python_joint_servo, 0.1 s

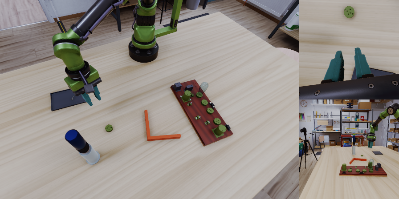R joints 24 37 -49 98 20 72 59, 251 -365 100, 12 5 -99, 23 -97 -2, 26. Camera 622 -380 588, -45 34 -83, 52 85 7
arm.servo_j([0.411, 0.644, -0.849, 1.712, 0.347, 1.264, 1.037])
arm.gripper.move(0.026)

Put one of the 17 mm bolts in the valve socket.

arm.servo_j([0.470, 0.691, -0.893, 1.718, 0.439, 1.237, 1.147])
